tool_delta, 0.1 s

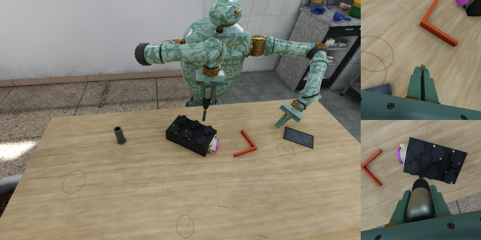R 121 513 636, 0 100 -3, -100 0 5, 34. L 522 722 657, -56 78 -27, -58 -14 80, 3. Base. Camera 797, 0 72 69, 100 -1 0

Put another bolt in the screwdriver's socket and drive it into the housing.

R487459500501501500491 L531536524491523509501
